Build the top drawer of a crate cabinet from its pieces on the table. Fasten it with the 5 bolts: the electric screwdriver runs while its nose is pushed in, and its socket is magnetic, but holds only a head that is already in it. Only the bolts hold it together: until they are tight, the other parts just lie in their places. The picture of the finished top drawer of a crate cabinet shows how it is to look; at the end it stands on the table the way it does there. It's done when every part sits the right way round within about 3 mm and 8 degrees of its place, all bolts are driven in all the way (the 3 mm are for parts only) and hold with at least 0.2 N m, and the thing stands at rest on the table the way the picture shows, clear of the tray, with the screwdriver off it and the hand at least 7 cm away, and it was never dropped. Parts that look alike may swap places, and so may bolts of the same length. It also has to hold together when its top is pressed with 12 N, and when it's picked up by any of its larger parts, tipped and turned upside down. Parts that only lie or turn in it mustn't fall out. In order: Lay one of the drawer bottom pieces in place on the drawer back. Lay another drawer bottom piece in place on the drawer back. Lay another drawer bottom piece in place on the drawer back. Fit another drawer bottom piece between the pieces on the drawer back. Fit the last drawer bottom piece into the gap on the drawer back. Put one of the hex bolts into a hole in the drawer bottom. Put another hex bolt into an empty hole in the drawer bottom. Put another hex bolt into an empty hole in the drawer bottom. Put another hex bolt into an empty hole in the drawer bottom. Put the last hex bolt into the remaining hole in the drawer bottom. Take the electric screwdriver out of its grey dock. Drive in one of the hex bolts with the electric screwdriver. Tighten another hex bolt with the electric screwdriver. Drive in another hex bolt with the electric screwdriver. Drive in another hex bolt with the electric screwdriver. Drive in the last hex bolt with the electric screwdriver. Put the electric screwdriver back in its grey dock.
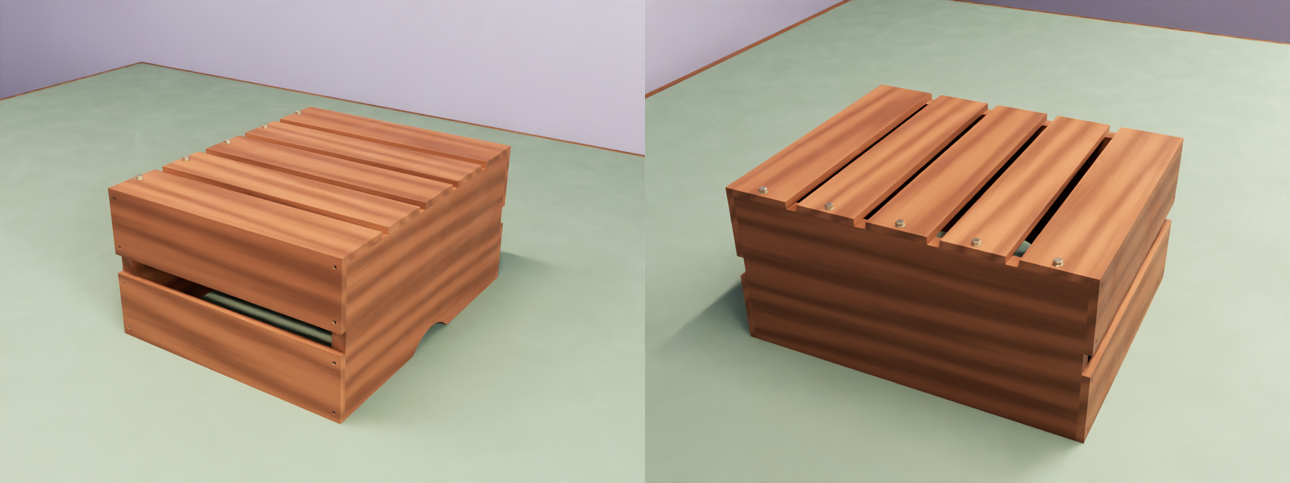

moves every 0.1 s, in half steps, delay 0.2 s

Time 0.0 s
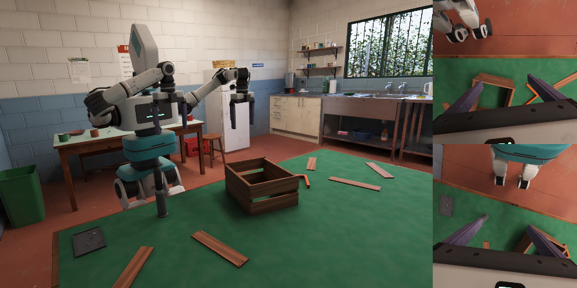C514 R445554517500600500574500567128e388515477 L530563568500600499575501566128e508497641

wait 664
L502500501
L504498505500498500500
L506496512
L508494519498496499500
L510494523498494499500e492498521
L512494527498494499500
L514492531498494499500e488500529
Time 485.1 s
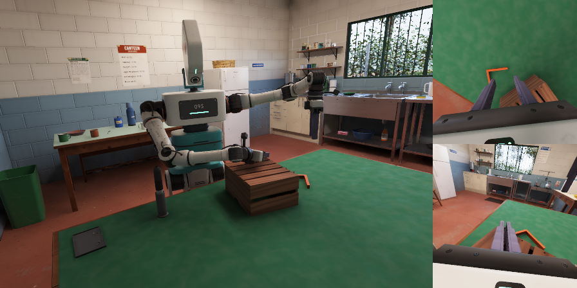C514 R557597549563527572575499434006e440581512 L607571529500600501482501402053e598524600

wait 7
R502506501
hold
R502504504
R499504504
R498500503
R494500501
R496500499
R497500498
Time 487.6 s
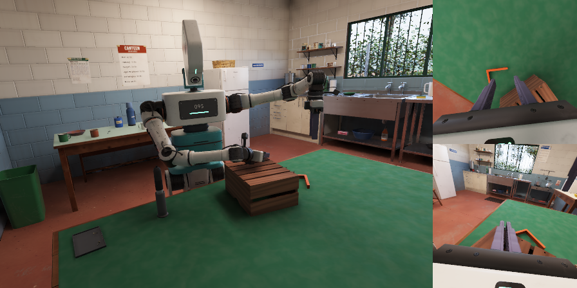C514 R557597549563528572575500434006e441581512 L607572528500600501482501402053e598524600

hold
hold
hold
hold
hold
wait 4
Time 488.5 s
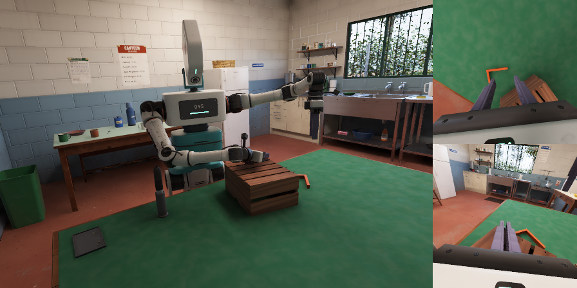C514 R557598549563528572575500434006e440581512 L607572529500600501482501402053e598524600

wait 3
R500502500
R500504500
hold
R500500500500500500514
R500500500500500500508
hold
hold
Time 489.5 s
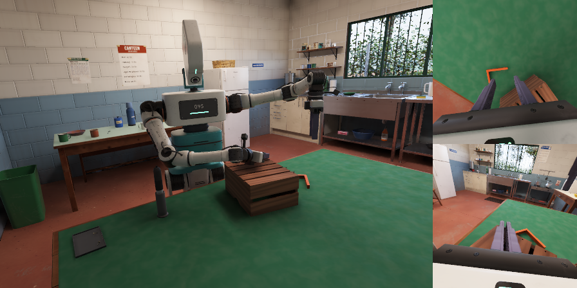C514 R557598549563528572575499434006e440581512 L607572529500600501482501402053e598524600

hold
hold
hold
hold
hold
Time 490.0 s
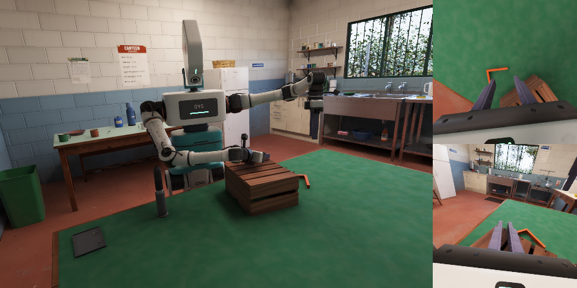C514 R557598549563528572575499434014e441581512 L607572529500600501482501402053e598524600

hold
hold
hold
hold
hold
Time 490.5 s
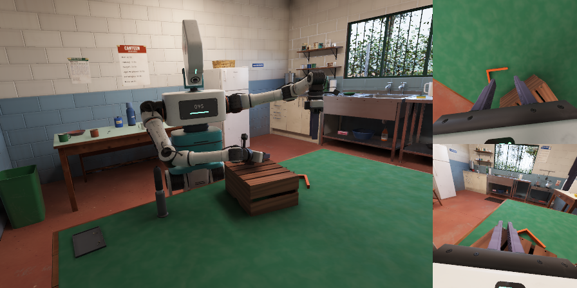C514 R557598549563528572575499434014e441581512 L607572529500600501482501402053e598524600

hold
hold
hold
hold
hold
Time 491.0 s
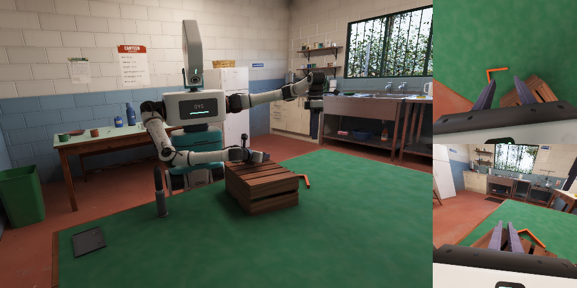C514 R557598549563528572575499434014e440581512 L607572529500600501482501402053e598524600

hold
hold
hold
hold
hold
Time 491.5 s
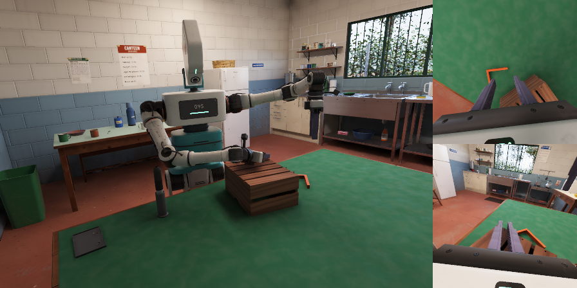C514 R557598549563528572575499434014e440581512 L607572529500600501482501402053e598524600

hold
hold
hold
hold
hold
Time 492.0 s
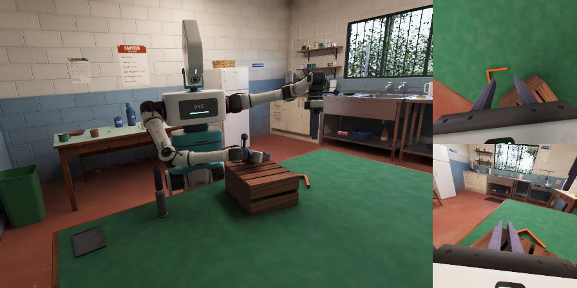C514 R557598549563528572575499434014e440581512 L607572529500600501482501402053e598524600

hold
hold
hold
hold
hold
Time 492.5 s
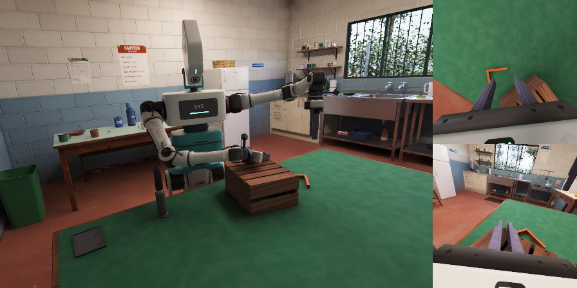C514 R557598549563528572575499434014e440581512 L607572529500600501482501402053e598524600

hold
hold
hold
hold
hold
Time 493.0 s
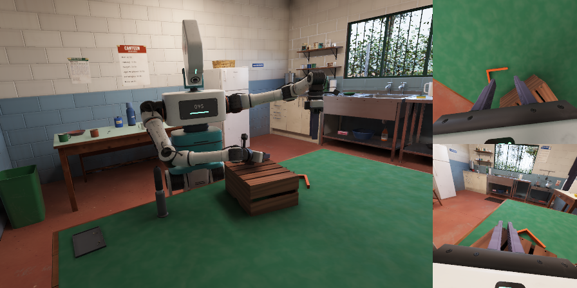C514 R557598549563528572575499434014e440581512 L607572529500600501482501402053e598524600

hold
hold
hold
hold
hold
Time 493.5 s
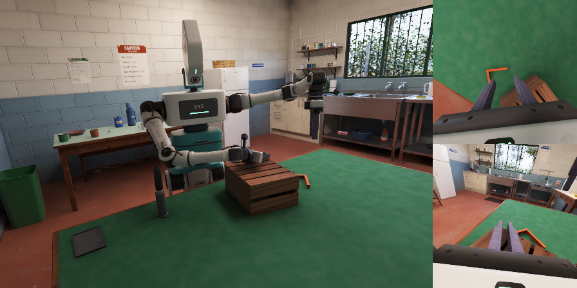C514 R557598549563528572575499434014e440581512 L607572529500600501482501402053e598524600

hold
hold
hold
hold
hold
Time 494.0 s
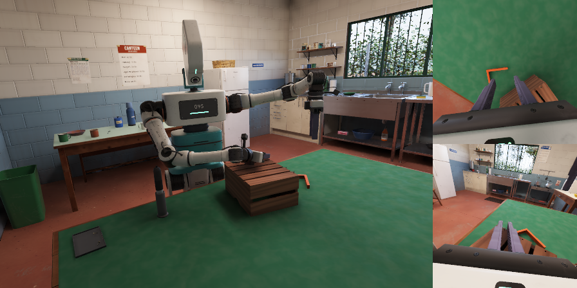C514 R557598549563528572575499434014e440581512 L607572529500600501482501402053e598524600

hold
hold
hold
hold
hold
